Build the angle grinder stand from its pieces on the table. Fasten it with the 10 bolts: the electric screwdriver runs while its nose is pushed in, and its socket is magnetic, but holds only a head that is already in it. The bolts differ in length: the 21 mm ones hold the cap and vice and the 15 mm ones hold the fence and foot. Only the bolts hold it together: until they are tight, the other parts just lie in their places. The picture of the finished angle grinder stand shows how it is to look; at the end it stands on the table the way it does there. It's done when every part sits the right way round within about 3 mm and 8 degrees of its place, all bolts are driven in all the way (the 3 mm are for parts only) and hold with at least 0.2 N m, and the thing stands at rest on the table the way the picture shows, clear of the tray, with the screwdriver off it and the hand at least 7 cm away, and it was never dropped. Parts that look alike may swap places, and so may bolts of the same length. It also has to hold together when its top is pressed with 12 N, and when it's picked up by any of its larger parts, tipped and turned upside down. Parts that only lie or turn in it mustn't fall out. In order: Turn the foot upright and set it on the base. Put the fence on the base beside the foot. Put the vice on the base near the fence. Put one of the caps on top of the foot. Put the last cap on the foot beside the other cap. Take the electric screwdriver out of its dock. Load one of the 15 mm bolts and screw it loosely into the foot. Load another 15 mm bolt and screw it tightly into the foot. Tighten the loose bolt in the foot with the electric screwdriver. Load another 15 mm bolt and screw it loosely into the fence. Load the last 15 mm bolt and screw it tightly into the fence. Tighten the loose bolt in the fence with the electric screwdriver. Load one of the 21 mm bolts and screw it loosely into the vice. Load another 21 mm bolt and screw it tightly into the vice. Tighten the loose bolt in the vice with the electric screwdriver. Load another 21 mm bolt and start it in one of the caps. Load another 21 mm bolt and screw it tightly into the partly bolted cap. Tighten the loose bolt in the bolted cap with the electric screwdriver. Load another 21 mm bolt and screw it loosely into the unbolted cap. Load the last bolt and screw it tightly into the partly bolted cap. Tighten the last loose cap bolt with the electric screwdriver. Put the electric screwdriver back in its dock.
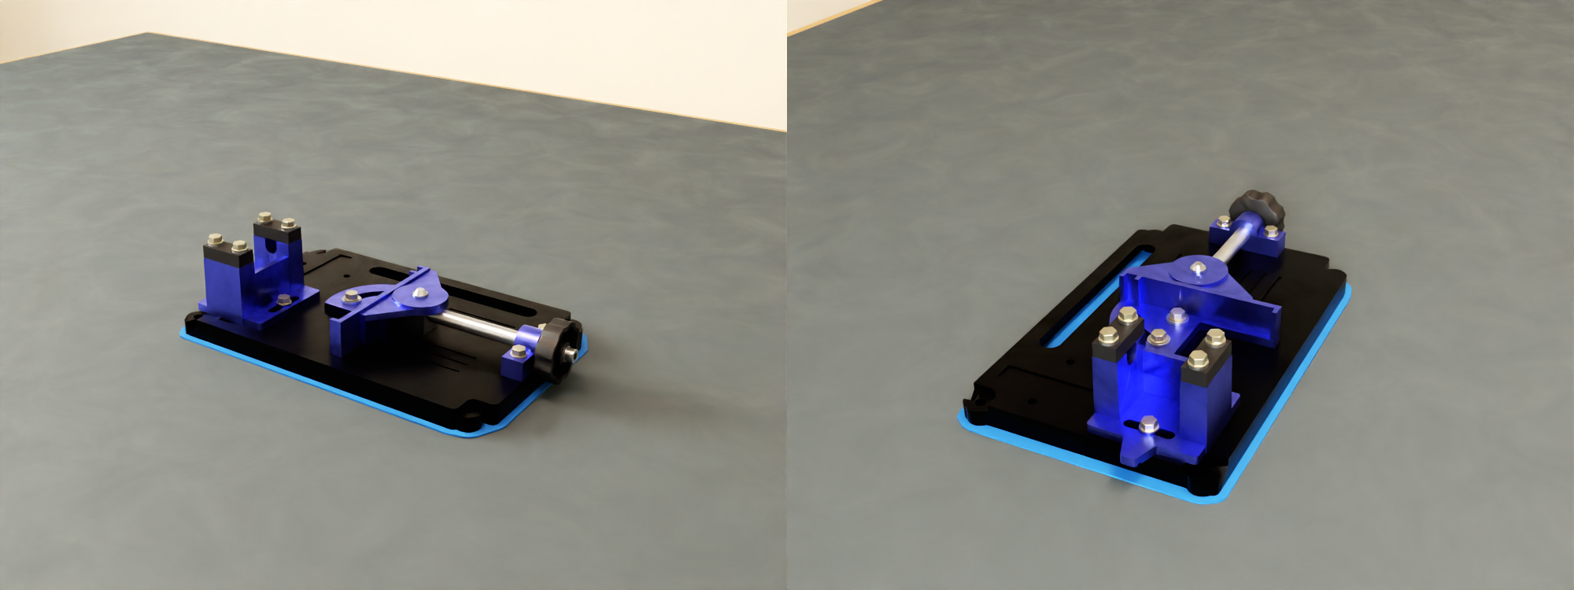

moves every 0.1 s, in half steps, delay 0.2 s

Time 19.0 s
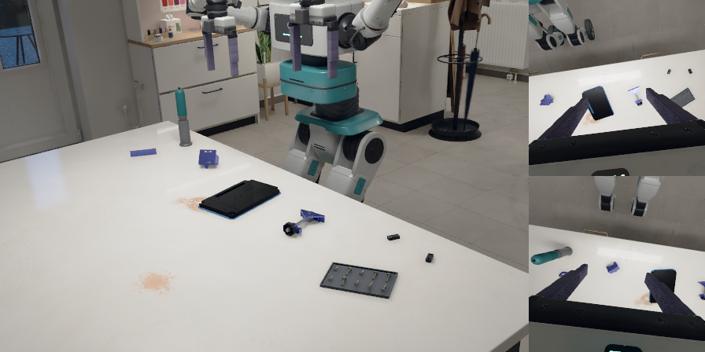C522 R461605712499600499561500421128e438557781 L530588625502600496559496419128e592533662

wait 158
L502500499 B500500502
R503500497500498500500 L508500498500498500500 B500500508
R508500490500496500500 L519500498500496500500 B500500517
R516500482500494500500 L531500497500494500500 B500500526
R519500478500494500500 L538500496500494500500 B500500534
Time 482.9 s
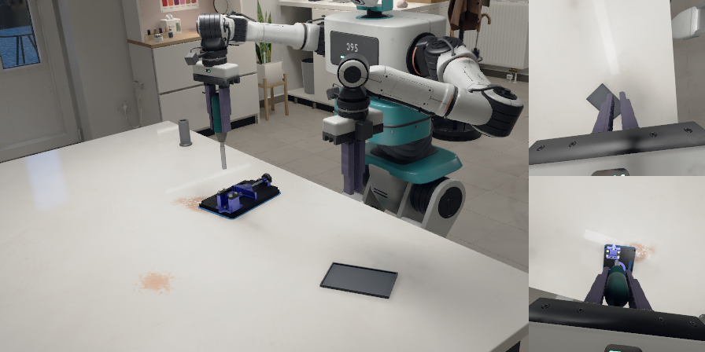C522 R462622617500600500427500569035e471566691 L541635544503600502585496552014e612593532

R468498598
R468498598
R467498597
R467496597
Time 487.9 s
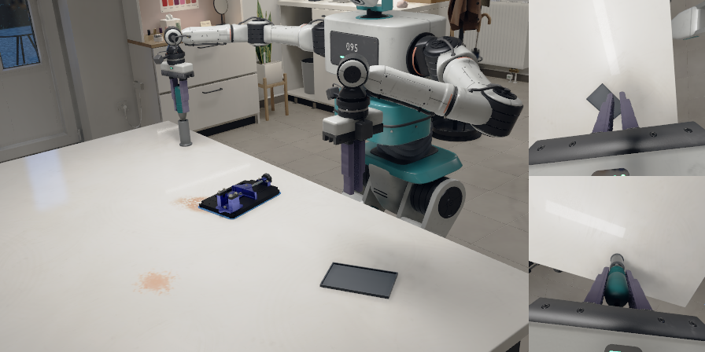C522 R415648758501600500427500568035e490581767 L541635544503600502585496552014e612593532

R500508500
R500508500
R500508500e501494502
R500508500
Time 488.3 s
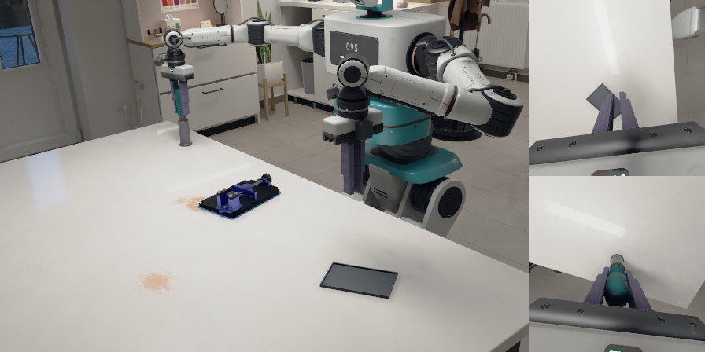C522 R415650758501600500427500568035e490581767 L541635544503600502585496552014e612593532

R502508499
R500498500500500500500 L500500500
hold
hold
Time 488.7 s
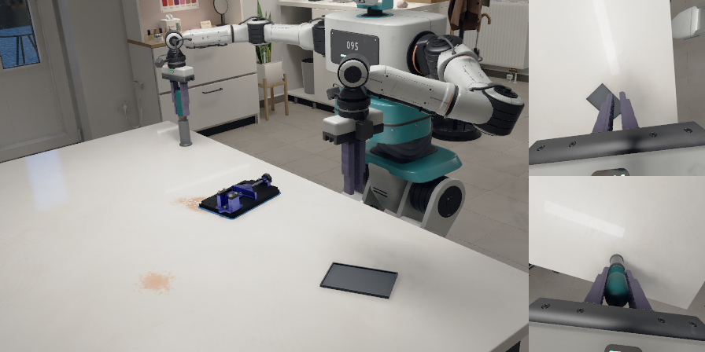C522 R415651758500600501427500568035e490581767 L541636544503600502585496552014e612592532

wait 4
R502500499500500500535
hold
hold
hold
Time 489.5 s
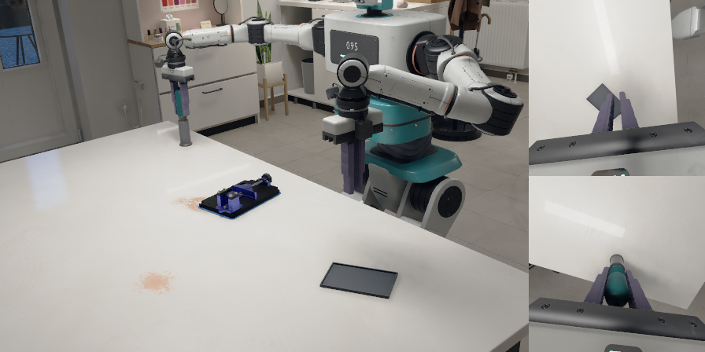C522 R415651758500600500427500568035e491581767 L541635544503600502585496552014e612592532

hold
hold
R500494500
R500478500
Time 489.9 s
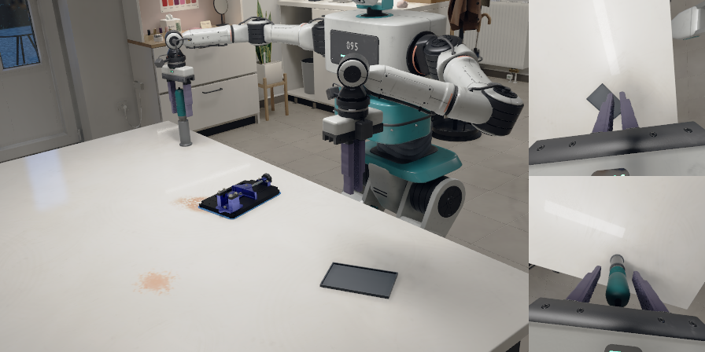C522 R415651758500600500427500568070e491581767 L541635544503600502585496552014e612592532

R500458500
R500440500
R500428500
R499416498
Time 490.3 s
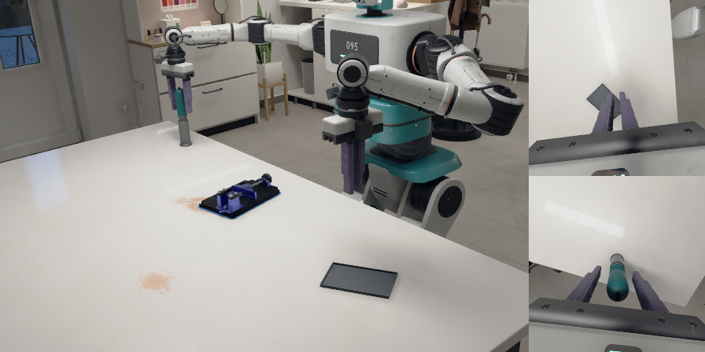C522 R415646758500600500427500568070e491580767 L541635544503600502585496552014e612592532

R499412498
R500420500
R501438502
R500456500
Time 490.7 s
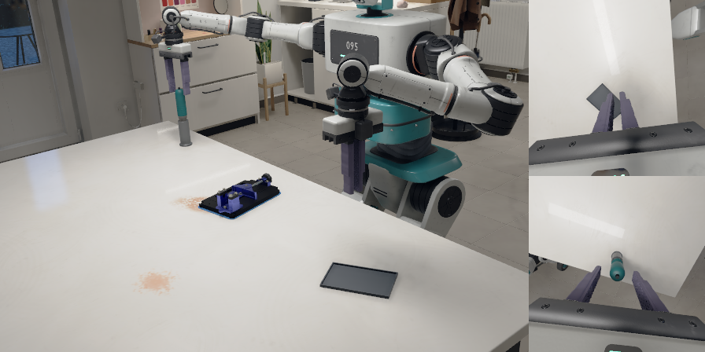C522 R415628758500600500427500568070e489577766 L541635544503600502585496552014e612592532

R500472500
R500486500
hold
hold
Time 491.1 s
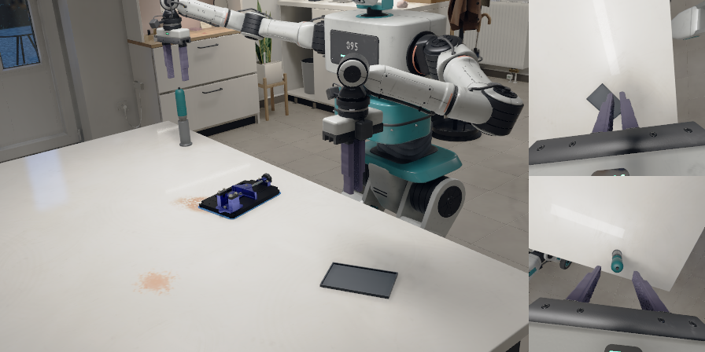C522 R415618758500600500427500568070e486574763 L541635544503600502585496552014e612592532

hold
hold
hold
hold
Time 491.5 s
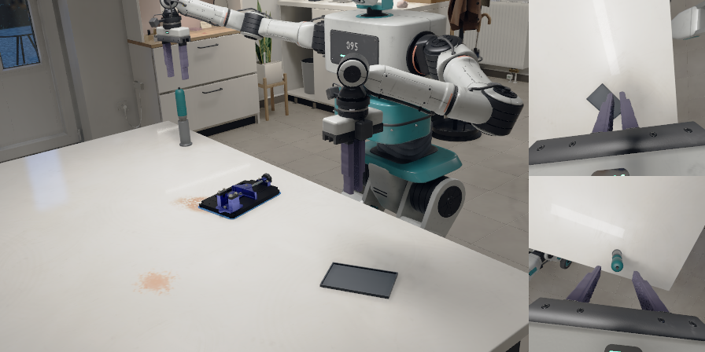C522 R415617758500600500427500568070e486574763 L541635544503600502585496552014e612592532

hold
hold
hold
hold
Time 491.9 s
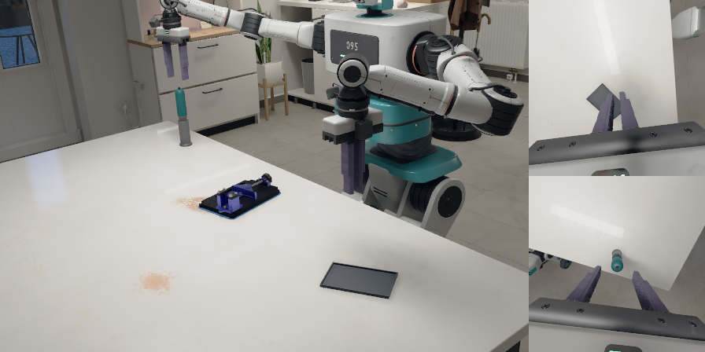C522 R415617758500600500427500568070e486574763 L541635544503600502585496552014e612592532

done
